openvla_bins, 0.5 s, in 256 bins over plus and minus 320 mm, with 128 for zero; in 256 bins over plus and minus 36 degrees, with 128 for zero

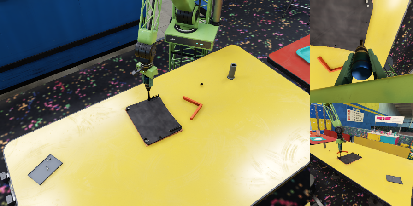R -39 -108 1538, 3 68 74, -78 -44 44, 36. Base. Camera 1971, -3 -68 -73

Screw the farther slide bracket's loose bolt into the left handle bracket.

128 126 126 127 91 88 0 128 128 128
